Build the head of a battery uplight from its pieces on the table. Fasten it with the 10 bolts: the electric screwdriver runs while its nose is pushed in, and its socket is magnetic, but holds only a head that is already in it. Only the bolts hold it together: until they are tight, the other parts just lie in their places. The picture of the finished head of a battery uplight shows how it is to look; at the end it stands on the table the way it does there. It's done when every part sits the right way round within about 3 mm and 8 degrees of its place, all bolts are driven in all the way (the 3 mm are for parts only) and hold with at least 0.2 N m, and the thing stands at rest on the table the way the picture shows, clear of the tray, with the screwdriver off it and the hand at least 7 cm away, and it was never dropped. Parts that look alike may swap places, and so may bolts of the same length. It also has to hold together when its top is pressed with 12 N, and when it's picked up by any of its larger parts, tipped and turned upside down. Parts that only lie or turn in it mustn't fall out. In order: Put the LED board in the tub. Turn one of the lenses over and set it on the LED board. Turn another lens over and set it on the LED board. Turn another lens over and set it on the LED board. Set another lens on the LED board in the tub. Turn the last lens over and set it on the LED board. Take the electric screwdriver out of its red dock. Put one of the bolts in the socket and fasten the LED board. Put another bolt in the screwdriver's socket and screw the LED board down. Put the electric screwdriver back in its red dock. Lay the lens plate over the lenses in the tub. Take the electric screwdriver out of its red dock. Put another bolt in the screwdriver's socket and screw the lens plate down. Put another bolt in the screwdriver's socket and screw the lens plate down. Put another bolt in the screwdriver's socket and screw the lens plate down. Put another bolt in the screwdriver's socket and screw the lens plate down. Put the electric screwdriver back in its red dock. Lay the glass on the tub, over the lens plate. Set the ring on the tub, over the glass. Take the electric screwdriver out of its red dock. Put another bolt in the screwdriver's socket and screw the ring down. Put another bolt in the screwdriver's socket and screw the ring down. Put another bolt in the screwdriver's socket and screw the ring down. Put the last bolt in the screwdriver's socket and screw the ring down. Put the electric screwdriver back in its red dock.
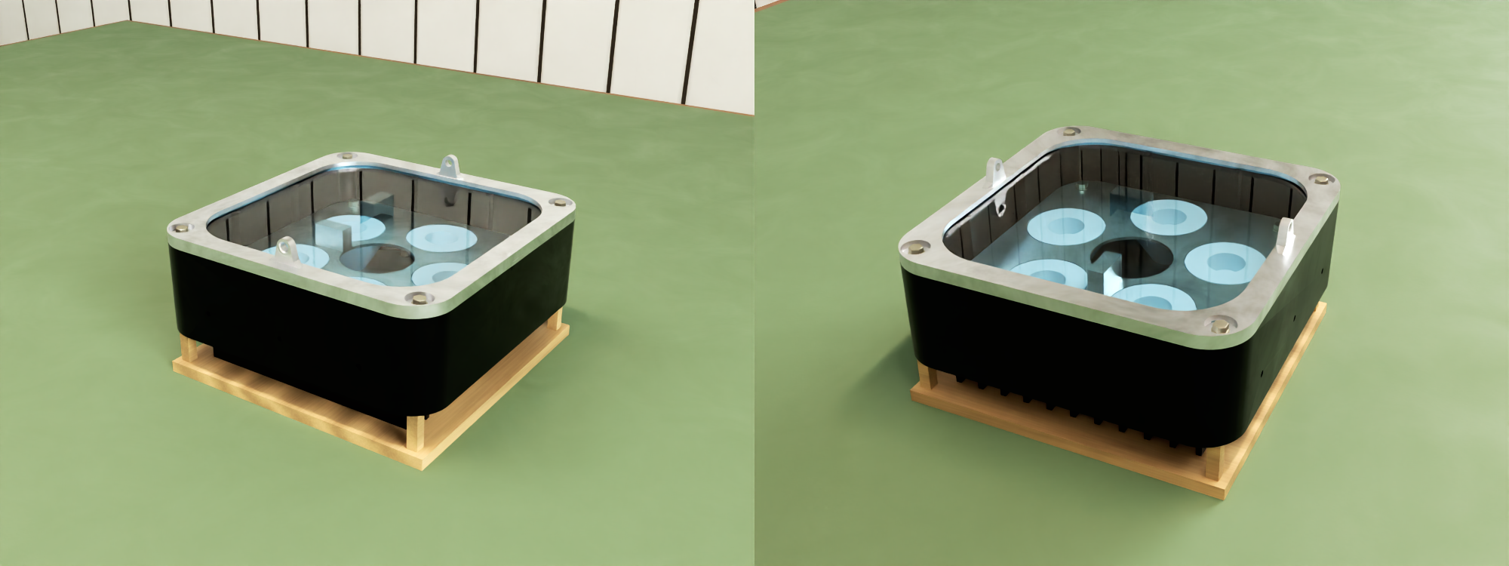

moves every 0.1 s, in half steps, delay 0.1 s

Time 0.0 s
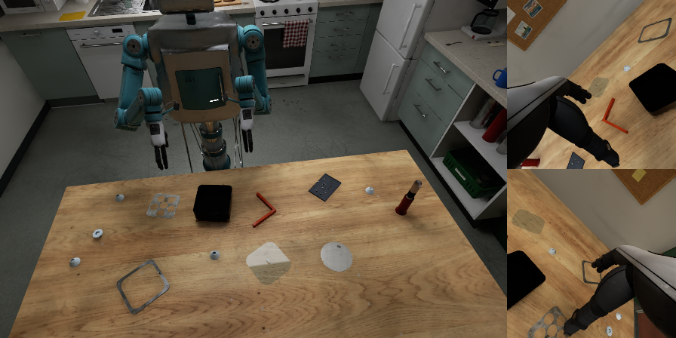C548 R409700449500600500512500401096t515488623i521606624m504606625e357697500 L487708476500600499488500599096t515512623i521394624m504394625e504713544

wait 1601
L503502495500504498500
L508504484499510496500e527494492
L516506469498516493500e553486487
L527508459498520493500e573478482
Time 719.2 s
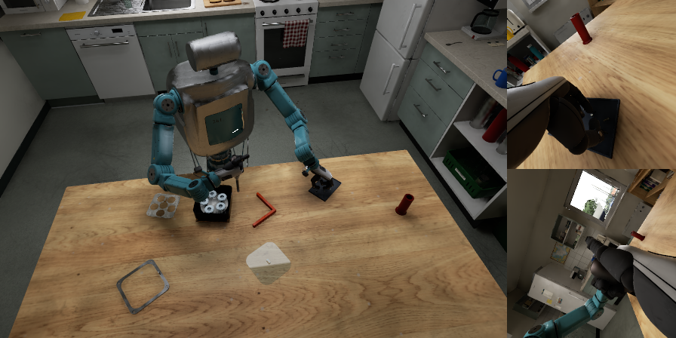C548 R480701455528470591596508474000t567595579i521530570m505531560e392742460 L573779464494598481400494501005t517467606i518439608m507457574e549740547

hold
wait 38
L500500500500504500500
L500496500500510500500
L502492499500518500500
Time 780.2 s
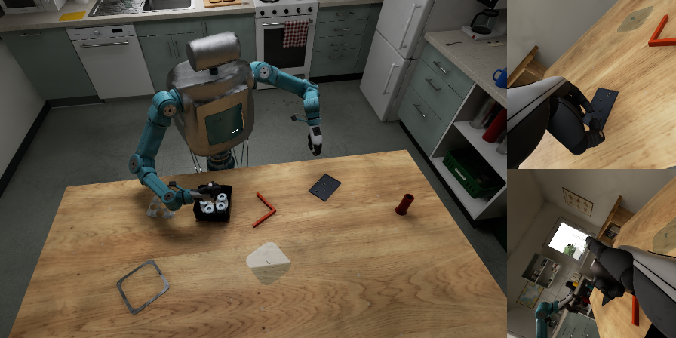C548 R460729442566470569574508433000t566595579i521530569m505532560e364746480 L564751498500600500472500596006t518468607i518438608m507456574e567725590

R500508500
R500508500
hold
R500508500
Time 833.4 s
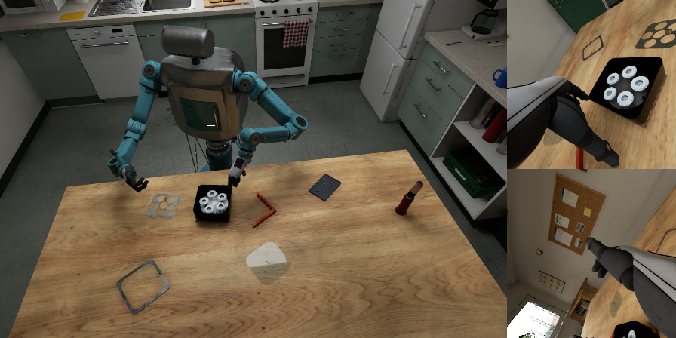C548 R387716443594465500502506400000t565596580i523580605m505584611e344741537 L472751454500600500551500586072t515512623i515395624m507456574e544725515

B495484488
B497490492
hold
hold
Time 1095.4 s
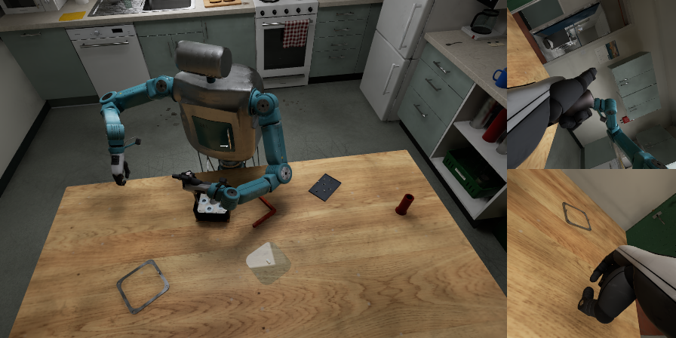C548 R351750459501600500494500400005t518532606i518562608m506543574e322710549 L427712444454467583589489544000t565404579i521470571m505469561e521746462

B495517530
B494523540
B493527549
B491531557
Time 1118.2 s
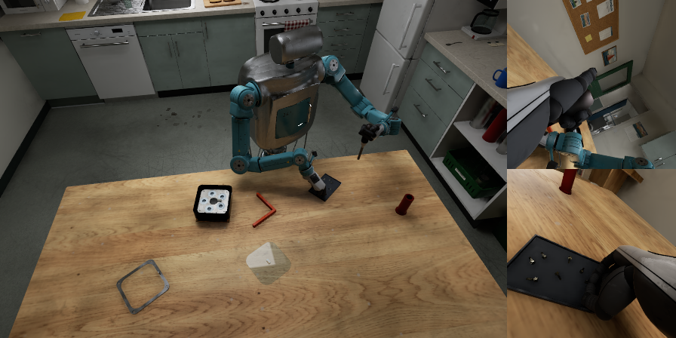C548 R570786466515598513554503416000t518540606i519554607m506544565e479755488 L602701488407468515519491598000t565404579i521469571m505469561e638741571

R500506502m500501498
Rm500500497
Rm500500497
hold
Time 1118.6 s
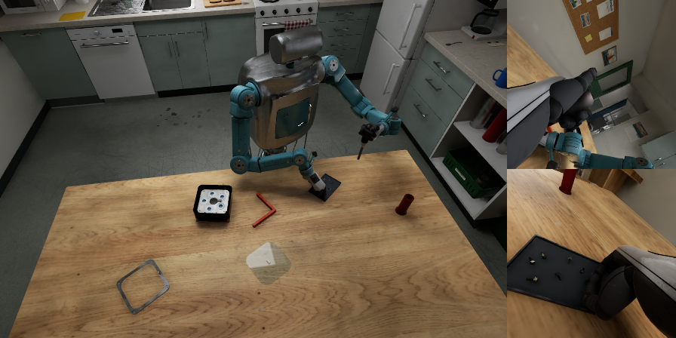C548 R570786466515598513554502416000t518540605i519554607m507544565e479755488 L602701488407468515519491598000t565404579i521469571m505469561e638741571

Rm500501499
hold
hold
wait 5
Re510520540
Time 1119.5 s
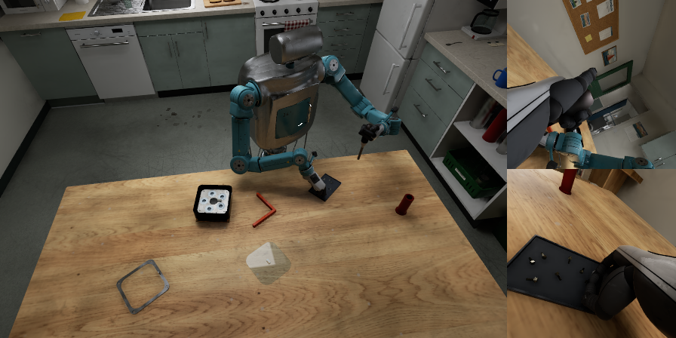C548 R570786466515598513554502416000t518541605i519554606m507545563e479755488 L602701488407468515519491598000t565404579i521469571m505469561e638741571

R498504501
hold
R500502500
R500500500
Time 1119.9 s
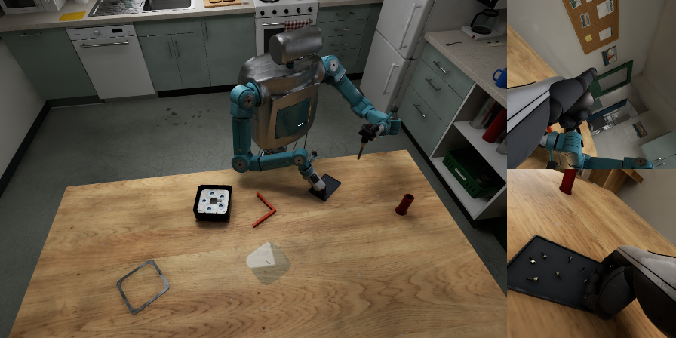C548 R570786466515598513554503416000t518541605i519554607m507545563e480758493 L602701488407468515519491598000t565404579i521469571m505469561e639741571

R500498500
R500496500
R500496500
hold
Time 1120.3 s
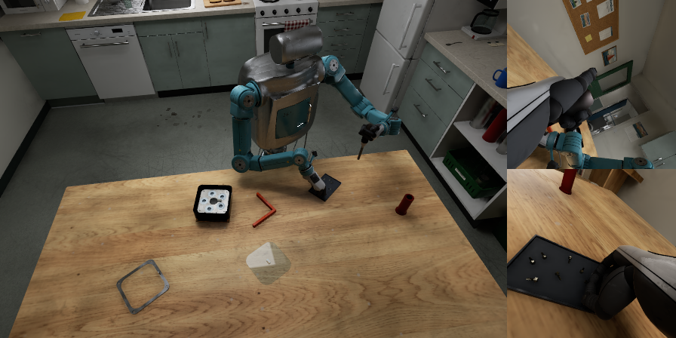C548 R570786466515598513554503416000t518541605i519554607m507545563e480758493 L602701488407468515519491598000t565404579i521469571m505469561e639741571

R500498500
hold
hold
hold
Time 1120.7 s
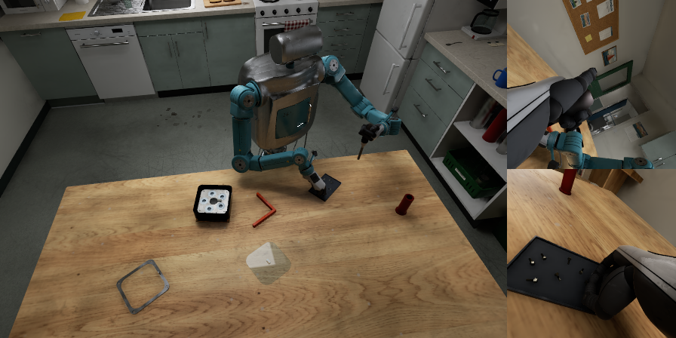C548 R570785466515598513554503416000t518541605i519554607m507545563e481758493 L602701488407468515519491598000t565404579i521469571m505469561e639741571

Rt500503499i501496499
Rt501508496i502492496m500499501
Rt502514492i503487492
Rt502516489i502486489m500500501
Rt502516489i502485489m500501500
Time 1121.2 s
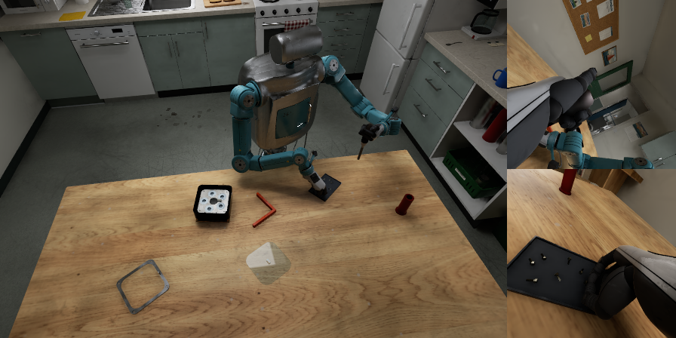C548 R570785466515598513554503416000t518541606i521553607m507544564e481758493 L602701488407468515519491598000t565404579i521469571m505469561e639741571

R500492502m500501499
R498482501
R500472500
R500466500
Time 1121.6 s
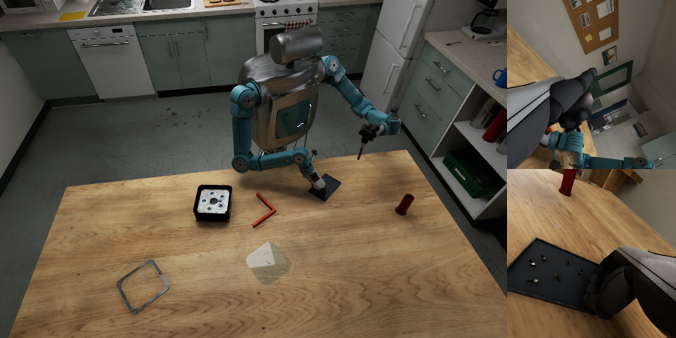C548 R570784466515598513554503416000t517541606i519553607m507545563e481757493 L602701488407468515519491598000t565404579i521469571m505469561e639741571

R502470500
R500480500
R500490500
R500496500
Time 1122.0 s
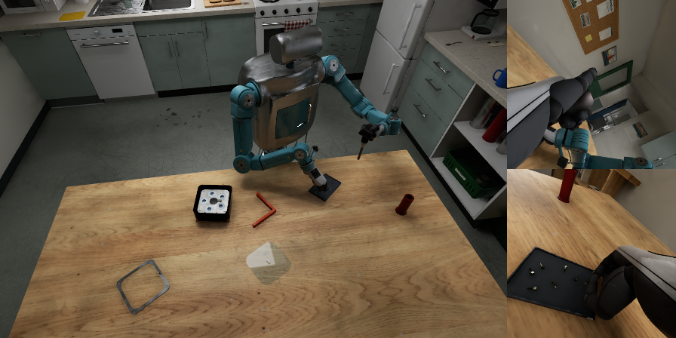C548 R570778466515598513554503416000t517541606i519553608m507545563e483757491 L602701488407468515519491598000t565404579i521469571m505469561e639741571

hold
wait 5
Rt504516489
hold
hold
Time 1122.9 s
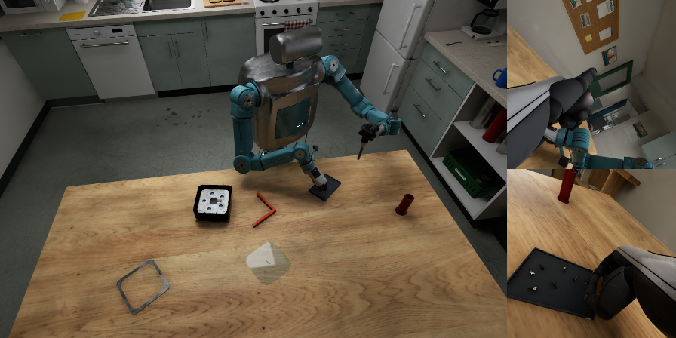C548 R570777466515598513554503416000t517541606i519553607m507545563e483757491 L602701488407468515519491598000t565404579i521469571m505469561e639741571

hold
hold
R500494500
R500484500
R500470500
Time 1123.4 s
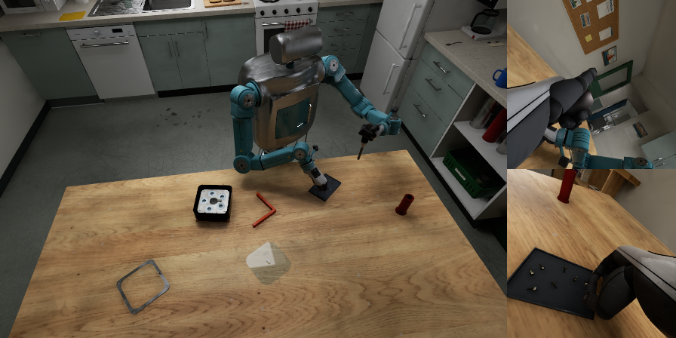C548 R570777466515598513554503416000t517541606i519553607m507545563e483757491 L602701488407468515519491598000t565404579i521469571m505469561e639741571

R500452500
R500438500
R500432500
R500440500
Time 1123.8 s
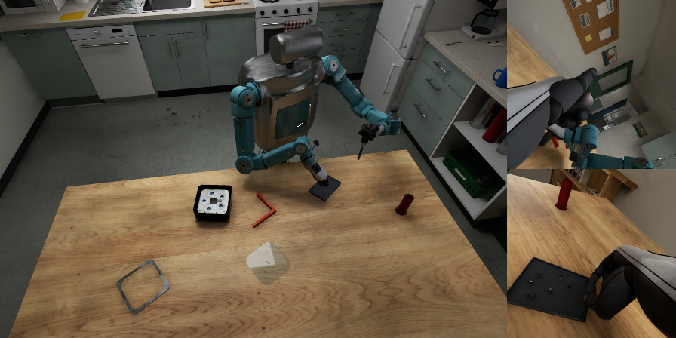C548 R570767466515598513554503416000t517541606i519553607m507545563e487755488 L602701488407468515519491598000t565404579i521469571m505469561e639741571

R500456500
R500474500
R498490500
hold
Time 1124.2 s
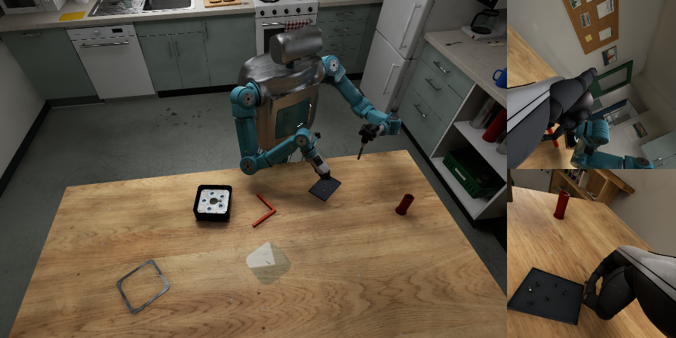C548 R570757466515598513554503416000t518541606i519553607m507545563e492753485 L602701488407467515519491598000t565404579i521469571m505469561e638741571

hold
Rt503516490
hold
B500499499
B500495494
B500489484
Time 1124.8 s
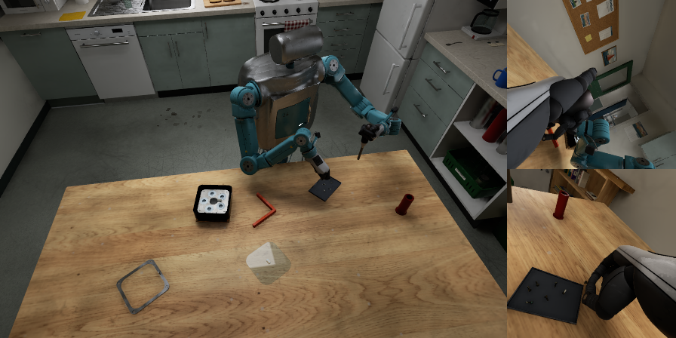C548 R569757466515598513554503416000t517541606i519553608m507545563e491753485 L601701487407467516519492598000t565404579i521469571m505469561e638741571

B500481474
B499473464
B498466454
B498460446
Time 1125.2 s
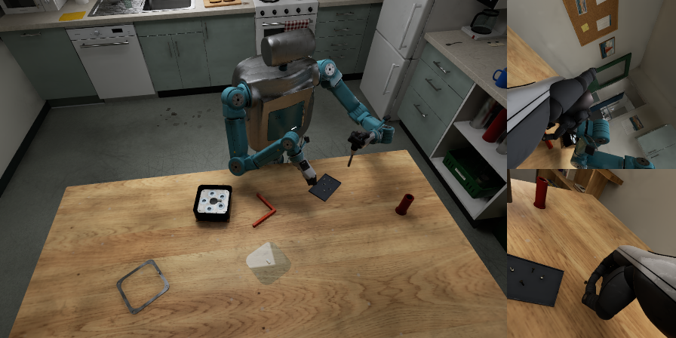C548 R551757457516598511546503411000t517541606i519553608m507545563e478753483 L585701476409467524528491596000t565404579i521469571m505469561e631741558

B498455440
B497451434
B496448429
B496445425
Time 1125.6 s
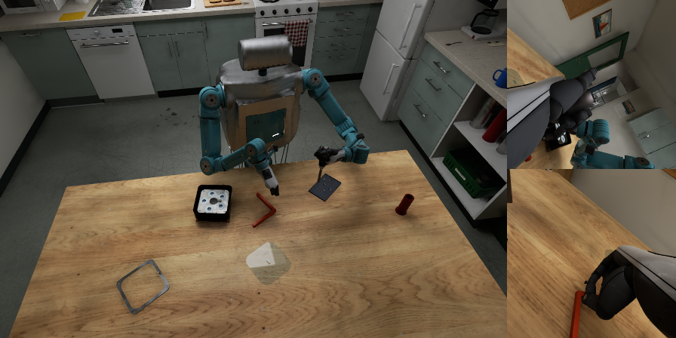C548 R509757445518598508528503404000t517542606i519553608m507545563e445753485 L546701456415467542547491588000t565404579i521469570m505469561e609741530

B496444424
B496444424
B496445425
B496447427
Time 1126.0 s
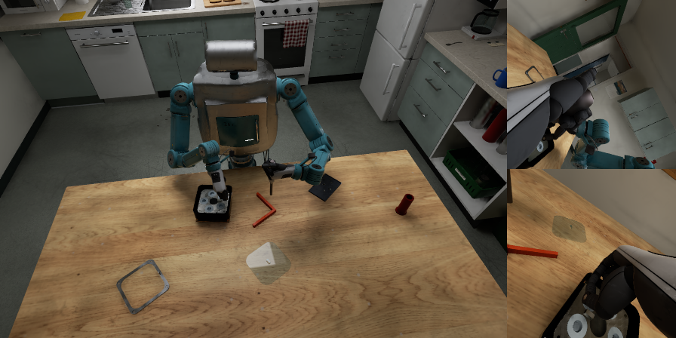C548 R457757442520598504504503400000t518542606i519553608m507545563e403753495 L495701444428467561566492574000t565404579i521469570m505469561e574741501

B497450431
B497453436
B498458443
B498464450
